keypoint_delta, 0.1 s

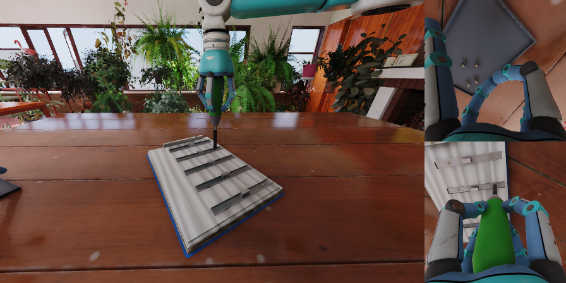R 10 76 381, 0 100 1, 93 0 -36, 26, tips 0 -20 122, 20 0 122, 0 19 122, -21 0 122. L -499 192 178, 0 100 0, 92 0 -39, 0, tips 0 5 111, 83 0 119, 0 -6 111, -82 0 119. Base. Head -24 25. Camera 223, 0 42 91, 100 0 0

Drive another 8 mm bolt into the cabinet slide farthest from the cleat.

R501500500513500494486500505t501531479i460499466m504460467r539499468 L500500500504500498496500502t500494496i501500500m500511491r498500498 B500500500 E499500
